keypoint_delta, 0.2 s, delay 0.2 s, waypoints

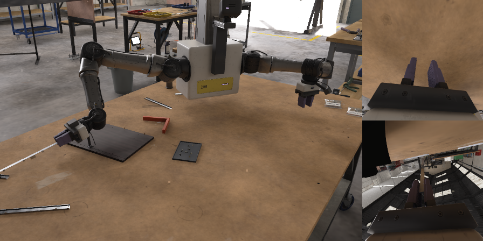R -463 635 1135, -74 26 -62, 64 0 -76, 10. L 585 580 1425, 0 100 0, -93 0 -38, 29. Base. Camera 705, 1 43 90, 100 -2 0

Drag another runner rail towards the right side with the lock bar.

R505475506503497496490498510 L501500500498499500498500501 B500500500
